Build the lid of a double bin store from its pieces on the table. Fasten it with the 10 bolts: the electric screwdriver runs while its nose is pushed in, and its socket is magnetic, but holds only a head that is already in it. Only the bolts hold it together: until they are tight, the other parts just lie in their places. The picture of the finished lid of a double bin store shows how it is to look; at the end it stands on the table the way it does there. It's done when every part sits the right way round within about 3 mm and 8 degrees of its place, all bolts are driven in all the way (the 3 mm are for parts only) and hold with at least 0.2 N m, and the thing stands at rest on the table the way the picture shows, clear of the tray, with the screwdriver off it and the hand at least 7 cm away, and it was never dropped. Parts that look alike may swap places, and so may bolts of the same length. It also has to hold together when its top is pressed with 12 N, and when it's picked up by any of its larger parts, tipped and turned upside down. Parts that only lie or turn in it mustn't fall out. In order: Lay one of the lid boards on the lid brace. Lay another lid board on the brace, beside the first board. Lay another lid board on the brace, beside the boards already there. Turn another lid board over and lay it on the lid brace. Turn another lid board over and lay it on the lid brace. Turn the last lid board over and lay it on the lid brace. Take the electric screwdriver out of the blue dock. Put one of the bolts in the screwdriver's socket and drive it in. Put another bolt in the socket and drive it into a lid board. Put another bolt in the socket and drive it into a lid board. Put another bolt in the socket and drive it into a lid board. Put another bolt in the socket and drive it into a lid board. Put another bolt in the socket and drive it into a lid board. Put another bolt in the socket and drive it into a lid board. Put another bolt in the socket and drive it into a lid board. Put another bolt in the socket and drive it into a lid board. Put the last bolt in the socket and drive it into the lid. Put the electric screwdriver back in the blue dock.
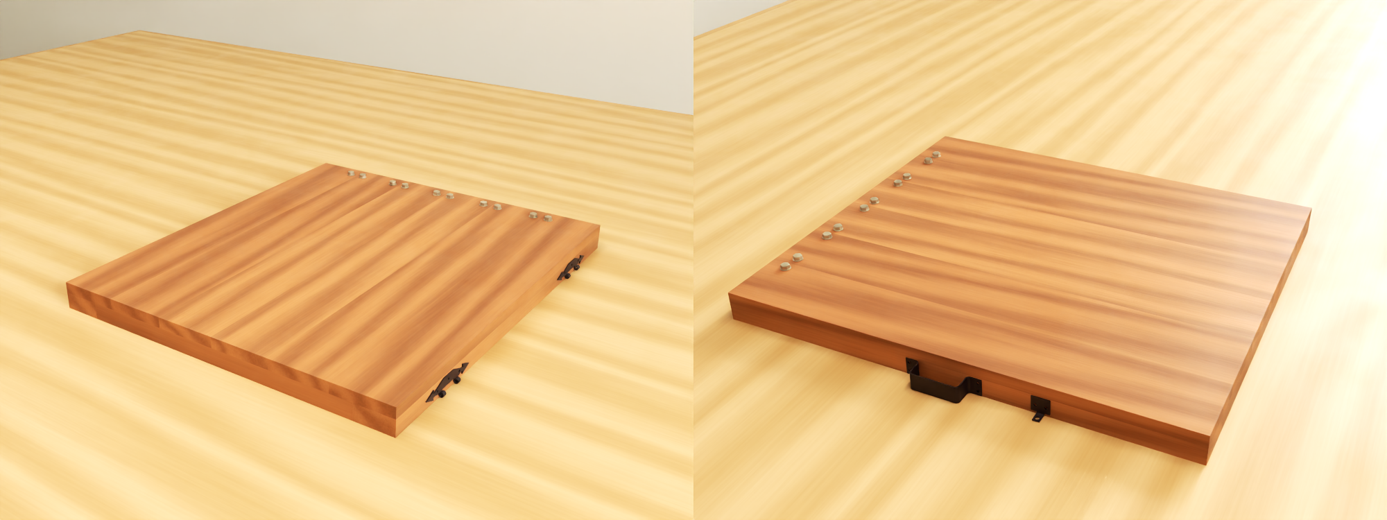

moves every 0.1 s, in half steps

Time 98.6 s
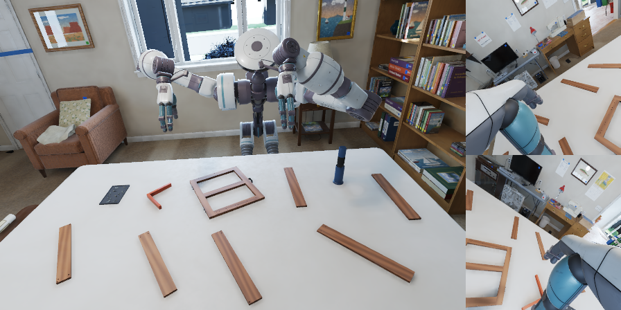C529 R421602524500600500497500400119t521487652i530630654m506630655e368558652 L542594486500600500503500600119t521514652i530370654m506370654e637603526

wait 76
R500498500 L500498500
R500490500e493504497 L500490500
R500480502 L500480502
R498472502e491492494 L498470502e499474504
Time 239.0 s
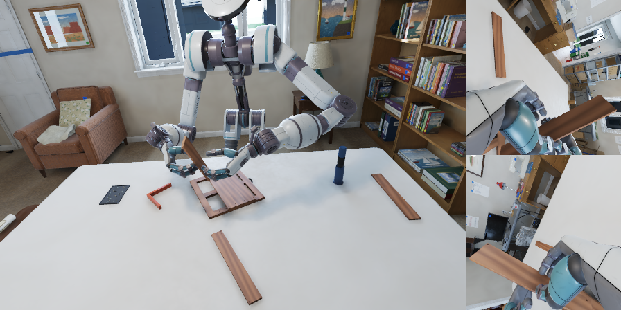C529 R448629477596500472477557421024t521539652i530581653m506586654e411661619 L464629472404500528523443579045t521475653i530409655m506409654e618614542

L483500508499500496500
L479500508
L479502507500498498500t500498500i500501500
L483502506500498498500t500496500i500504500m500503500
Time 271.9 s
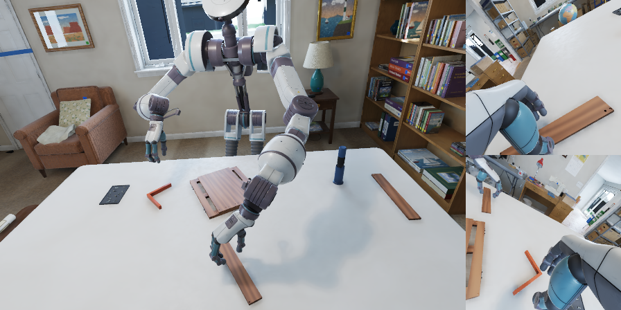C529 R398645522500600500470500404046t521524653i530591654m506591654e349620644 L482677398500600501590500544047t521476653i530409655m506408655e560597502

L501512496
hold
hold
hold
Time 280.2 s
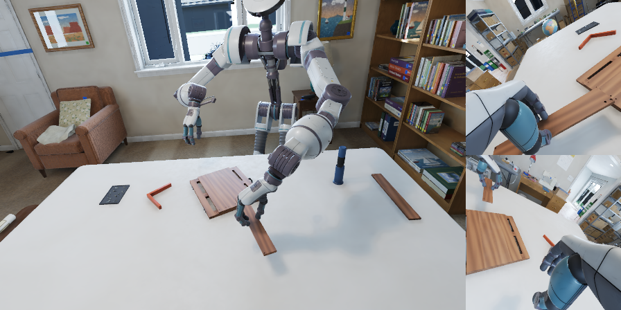C529 R438645564500600500457500410046t521524653i530591654m506591654e405619690 L505665429500600501595500531024t522462651i529419653m506414654e600593518

B461538482
B463537482
B464535483
B466533483
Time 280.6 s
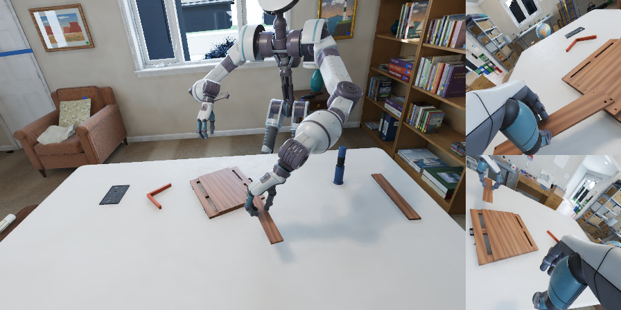C529 R455645578500600500452500412046t521524653i530591654m506591654e428619706 L514665439500600501597500526024t522462651i529419653m506414654e614593524

B468531485
B471528486
B474525488
B477522489
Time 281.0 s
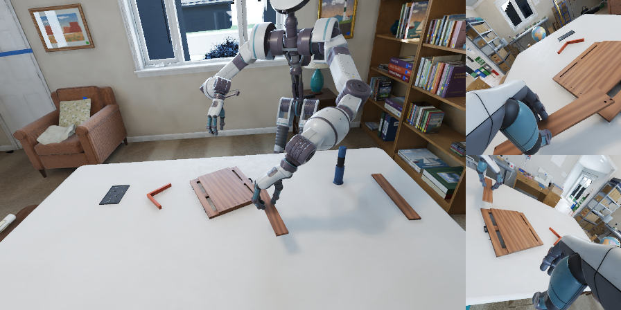C529 R468645588500600500448500414046t521524653i530591654m506591654e447619717 L521665447500600500598500522024t522462651i529419653m506414654e624593527

B481518491
B486514493
B490510495
B494506497
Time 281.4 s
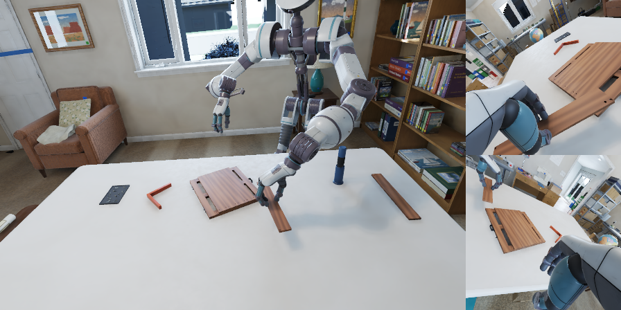C529 R474645593500600500447500415046t521524653i530591654m506591654e457619723 L524665451500600500598500520024t522462651i529419653m506414654e630593529

hold
hold
hold
hold
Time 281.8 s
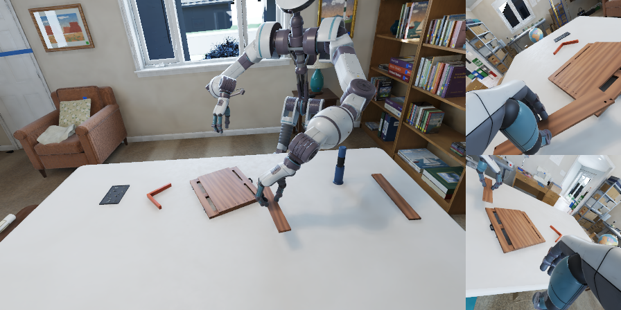C529 R473645593500600500447500415046t521524653i530591654m506591654e458619723 L524665451500600501598500520024t522462651i529419653m506414654e630593529

hold
hold
hold
hold
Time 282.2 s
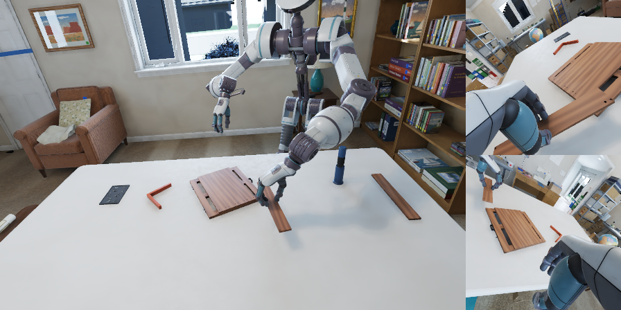C529 R474645593500600500447500415046t521524653i530591654m506591654e458619723 L524665451500600501598500520024t522462651i529419653m506414654e630593529

hold
hold
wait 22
R502500502 L500498502
R505498505 L499496506
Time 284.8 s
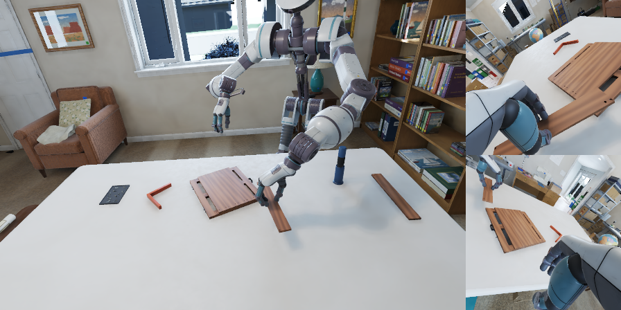C529 R474645593500600500447500415046t521524653i530591654m506591654e458619724 L524665451500600501598500520024t522462651i529419653m506414654e631593529

R512496510500500498500 L499492513502498500500
R520494516501502494500 L498486519504496499500
R527492523500504490500 L497482525507494496500
R535490529501508484500 L497478533513488495500
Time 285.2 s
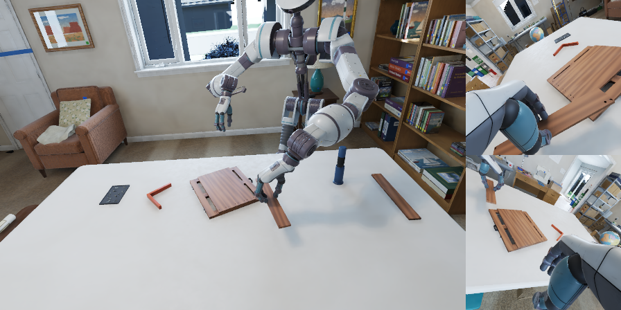C529 R478644596504600500446502416046t521524653i530591654m506591654e459619726 L524662455501600503597498522024t522462651i529419653m506414654e634592529

R541488530501510475500 L496476538517484494500
R542486526500512469500 L496478538521480493500t503478492
R543484518499512465500 L493480536525478493500
R542484507499512465500 L495482536525478495500
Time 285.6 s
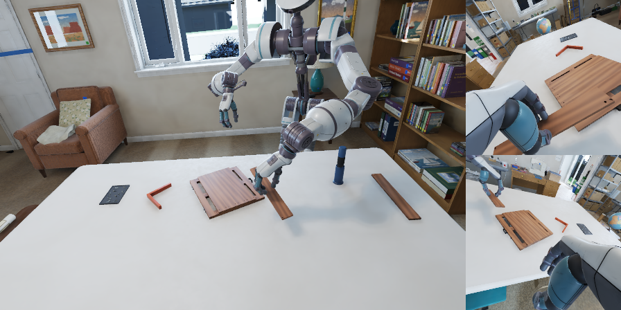C529 R488640602525597498440514421046t521524653i530591654m506591654e461620730 L523658464504598519593489535024t522462651i529419653m506414654e635590528

R540484494497512466500 L495482536525478495500
R534484478496514464500 L497482535526476497500
R526484466496514464500 L496480538526476499500
R517486455495512466500 L498482537526476499500e512494498
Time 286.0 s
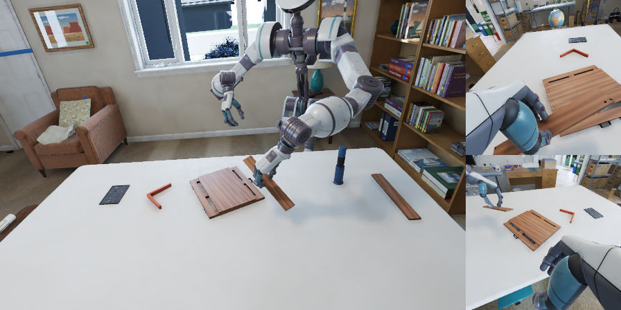C529 R497637598549587492438528427046t521524653i530591654m506591654e466627727 L522653473501593538585479548024t522462651i529419654m506414654e637589528

R512488448493512467500 L496484538526478499500
R507490445493514467500 L495482536527478500500
R503494446493514467500 L498486539527478502500
R499494445491514467500 L500482537528476504500
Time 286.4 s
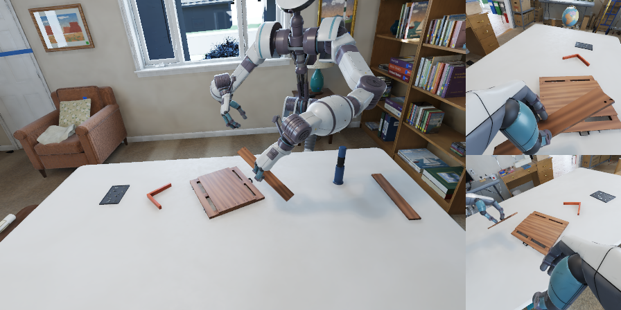C529 R499634586568571483440541431046t521524653i530591654m506591654e471635718 L521649482493583555576469557024t522462651i529419654m506414654e641590528

R496496444489514468500 L500482537528476504500
R496498444487514468500 L498486539526476505500
R496498444487514468500 L500484537526478507500
R496498444487514468500 L500484539526478509500
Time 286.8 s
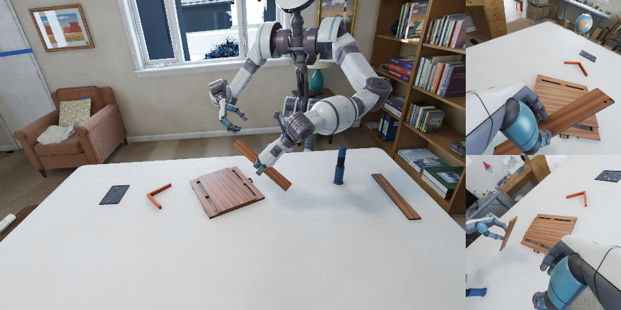C529 R499632573581550470445549433046t521524653i530591654m506591654e479643711 L520645491479571568567460563024t522462651i529419654m506414654e648593529

R496498444485514468500 L500486539526478509500e540514508
R496500444485516468500 L500484541524476509500
R499500445485516468500 L500484541525476511500
R503500446483514469500 L500484541523476513500
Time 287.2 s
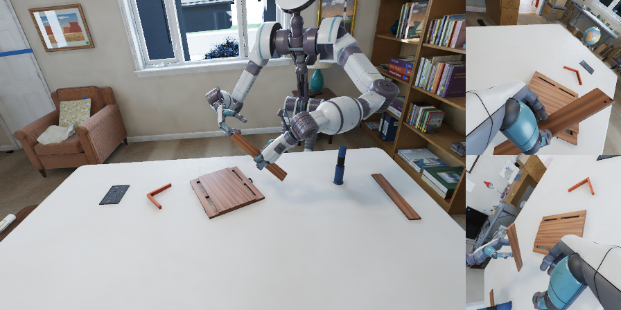C529 R499631560587526458451555433046t521524653i530591654m506591654e489651703 L519641500462556574558452566024t522462651i529419653m506414654e657596532

R507502445484514471500 L501488543523478513500
R506500443486512474500 L499488543524478515500
R507498447488510480500 L499488543522476516500
R509500455491508488500 L499488543522476516500
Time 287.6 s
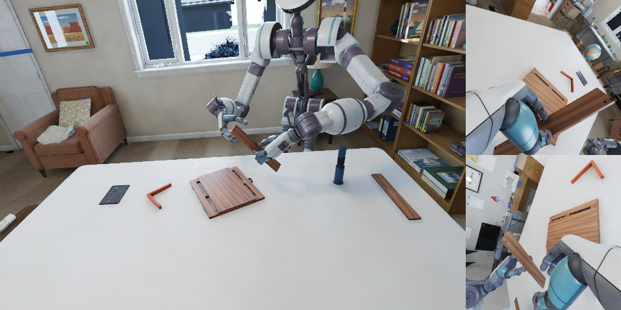C529 R500630548586504449456557431046t521524653i530591654m506591654e500657695 L518638509444538573552447567024t522462651i529419653m506414654e668601536

R511500467494506491500 L499486543520476518500
R510498479 L499486545520478518500
R508498488 L499486545520478518500e544514523
L499486545518476519500
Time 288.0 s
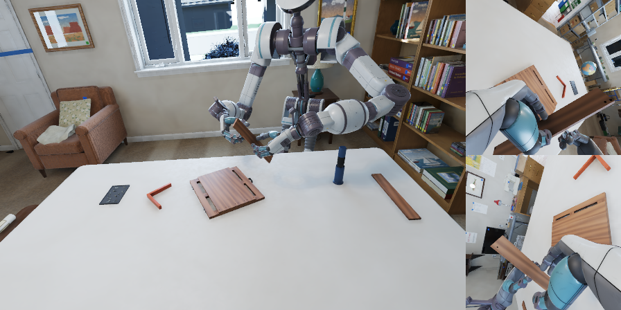C529 R502629542585499447457557430046t521524653i530591654m506591654e504658691 L517633518428519566547444568024t522462651i529419653m506414654e677605541

L500488547516478519500
L498488547514482517500
L497486544511484514500
L498486539508490510500
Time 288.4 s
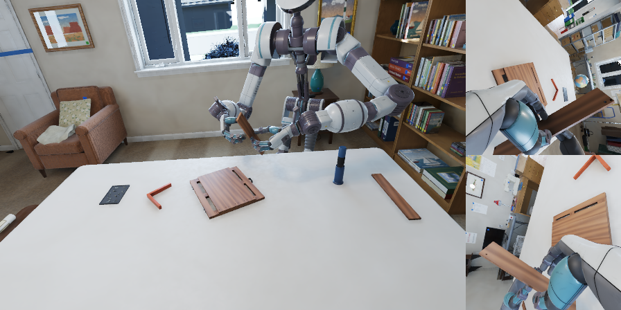C529 R502629542585500447457557430046t521524653i530591654m506591654e504658691 L516630527417504556544442569024t522462651i529419653m506414654e684608546

L498488531506494507500
L498494521
L497496513500500502500
L497498507
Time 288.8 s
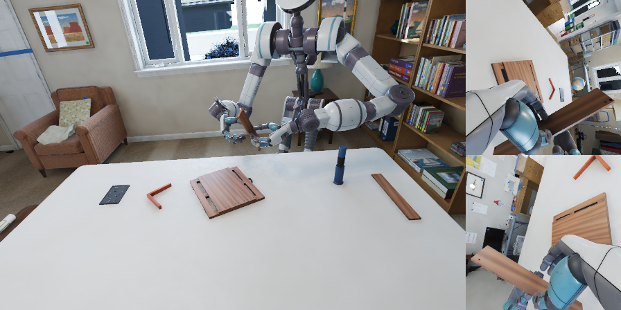C529 R502629542585500447457557430046t521524653i530591654m506591654e504658691 L516628532415500553544442569024t522462651i529419653m506414654e685609547

hold
hold
hold
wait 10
R503498497500502500500
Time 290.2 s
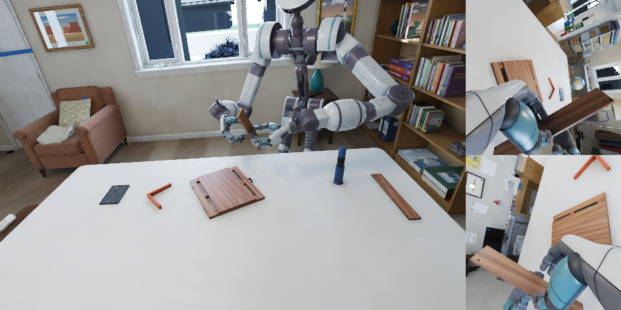C529 R502629542585500447457557430046t521524653i530591654m506591654e504658691 L515628533416500554544442569024t522462651i529419653m506414654e685609547

R510496492
R517496486500504500500
R521494485
R520496488t500503500i500497500m500497500
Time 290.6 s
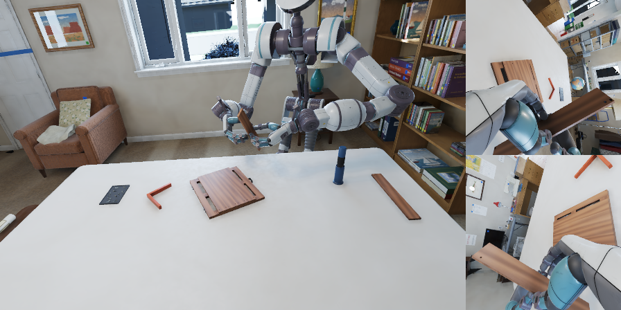C529 R506628539584500445455557431046t521525653i530591654m506591654e506659689 L515628533416500554544442569024t522462651i529419653m506414654e685609547

R514498489i500498500m500499500
R509500494t501513498i500492499m500496499 L500500500
R503500497t502524495i500485497m500492498
Rt502526493i500483496m500491498
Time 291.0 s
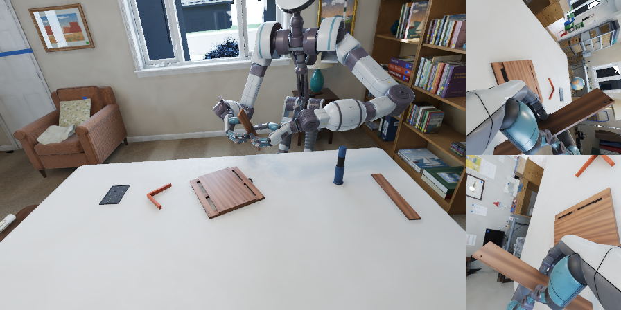C529 R507628538584500445455557431025t522538651i530581653m506586653e507659688 L516628532415500553544442569024t522462651i529419653m506414654e685609547

R502500500t501514496i500488497m500493499
Rt501515496
Rt501516495i500490497
R502500500500500500500t501517495i500490497m500493498
Rt502518494i500489497
hold
Rt502519494i500488497
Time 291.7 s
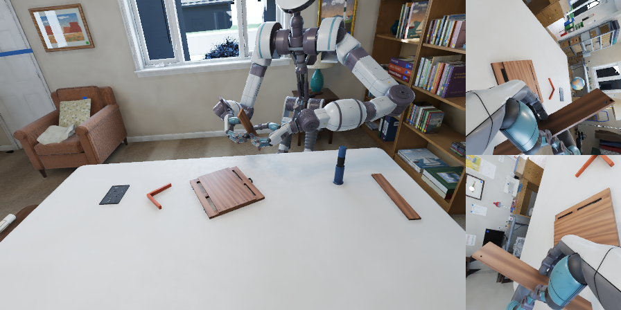C529 R507628538583500445455557432025t522538652i530581653m506585654e507659688 L516628532415500553544442569024t522462651i529419653m506415654e685609547

Rt502520493i500487496m500492497
Rt502521493
Rt502522492i499486495
Rt502523492m500491497
Rt502524491i500485495
Ri500485495
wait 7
Lt503480493i500513495
Lt502489497i500506498m500504499
Lt500504500i500495500m500498500
Lt500513502i500490502m500494501
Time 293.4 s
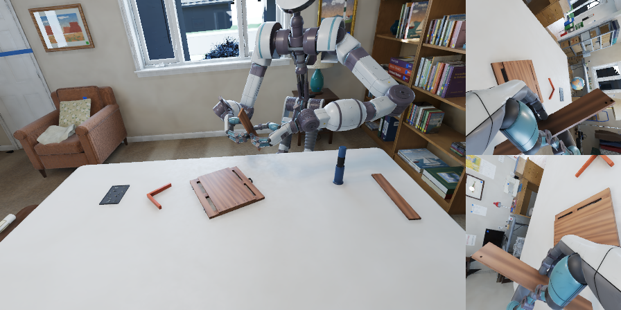C529 R507628538583500445455557431024t522538652i530581653m506585654e507659688 L516628532416500554544442569025t521462651i529419653m506414653e685609547

Lt500515502i500489502m500494501
Lt500515502
Lt500506500
Lt500500499
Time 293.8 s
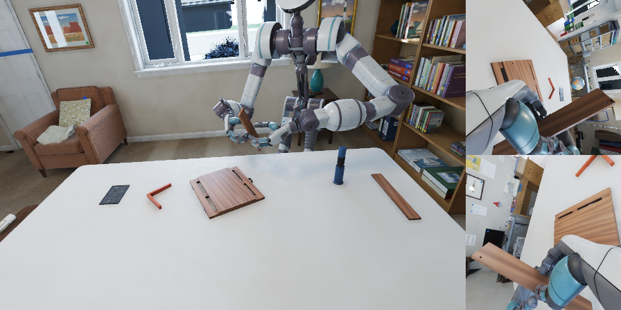C529 R507628538584500445455557431024t522538652i530581653m506585654e507659688 L515628533416500554544442569047t521476653i529409655m506409654e685609547

Lt500498500i500501500
Lt500498500
L502500500
L503500497
L509500494
L520500488
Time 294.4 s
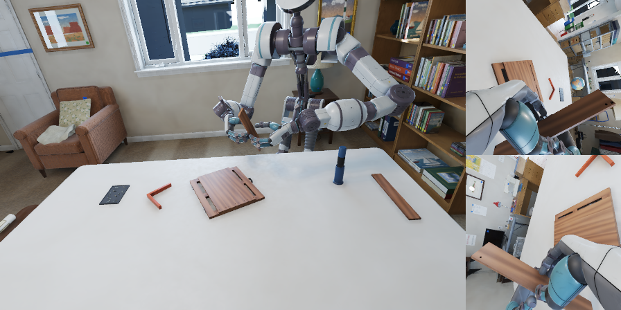C529 R507628538584500445455557431024t522538652i530581653m506585654e507659688 L517628532416500554544442569047t521476653i529409655m506409654e686608547

L527500482
L527500482e522482499
L520500488
hold
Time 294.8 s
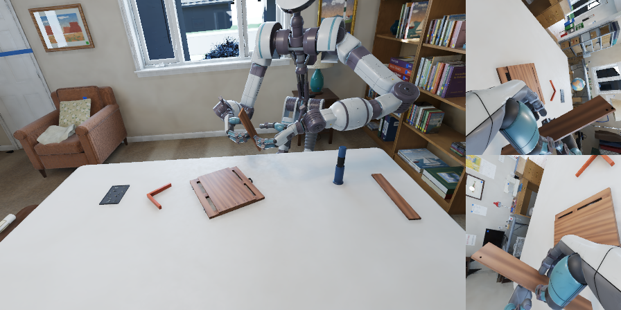C529 R507628538584500445455557431024t522538652i530581653m506585654e507659688 L522628529415500553544442569047t521476653i529409655m506409654e690605547

hold
R500500500 L500500500
hold
hold
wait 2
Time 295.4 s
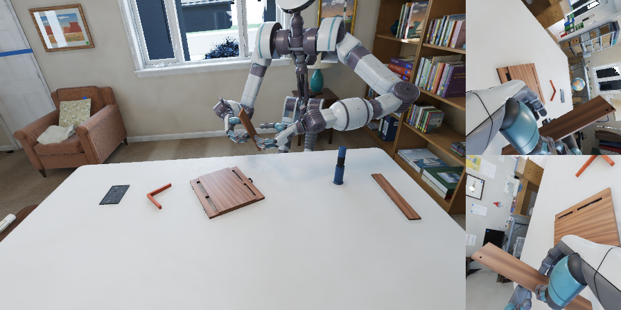C529 R507628538584500445455557431024t522538652i530581653m506585654e507659688 L522628529416500554544442569047t521476653i529409655m506409654e690605547

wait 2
R498500500 L502500502
R492502500 L507500505
R483504497502500502500 L514502509500500498500
R474508491503500505500 L524504515497502495500
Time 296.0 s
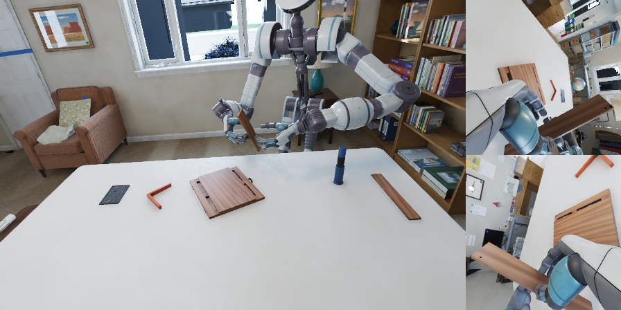C529 R506629538584501445455557432024t522538652i530581653m506585654e506659688 L523628529415500553543442569047t521476653i529409655m506409654e692605548

R462510486506500511500 L533502522492506490500
R455514481512500516500 L542502526488508484500
R452514475515500521500 L545500529485510479500
R451518470518500525500 L547502531482512475500
